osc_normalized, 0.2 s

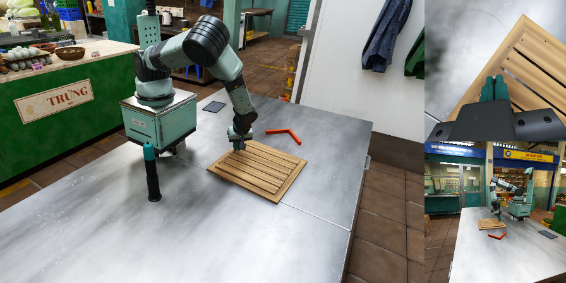R 318 113 50, -23 30 -93, 74 67 3, 6. Camera 711 -725 649, -45 72 -53, 84 54 2

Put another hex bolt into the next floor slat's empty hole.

[0.007, -0.009, -0.010, 0.000, 0.000, 0.000, 1.00]
